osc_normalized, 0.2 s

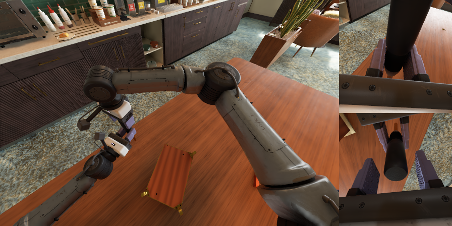R 520 19 270, 0 1 -100, 82 57 1, 60. L 521 18 182, 58 -82 0, -82 -58 0, 30. Base. Head -27 54. Camera 225 -33 643, 52 -27 -81, -45 -89 0

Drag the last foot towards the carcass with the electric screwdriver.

[0.000, 0.000, 0.000, 0.000, 0.000, 0.000, -0.29, 0.000, 0.000, 0.000, 0.000, 0.000, 0.000, 1.00, 0.000, 0.000, 0.000, 0.000, 0.000]
